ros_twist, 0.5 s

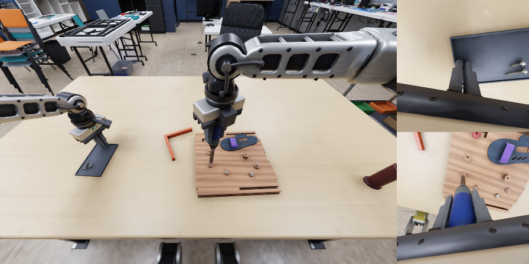R 385 -46 949, 2 1 -100, 50 -86 0, 32. L 487 397 779, 0 0 -100, -92 39 0, 4. Base. Head 0 47. Camera 120 0 1248, 68 0 -73, 0 -100 0

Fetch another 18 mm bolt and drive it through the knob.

right_twist: {linear: {x: 0.000, y: 0.000, z: 0.000}, angular: {x: 0.00, y: 0.00, z: 0.00}}
right_gripper: {position: 0.021}
left_twist: {linear: {x: -0.016, y: 0.008, z: 0.000}, angular: {x: 0.00, y: 0.00, z: 0.00}}
left_gripper: {position: 0.019}
cmd_vel: {linear: {x: 0.000, y: 0.000}, angular: {z: 0.000}}
head: {pan: 0.00, tilt: 0.00}
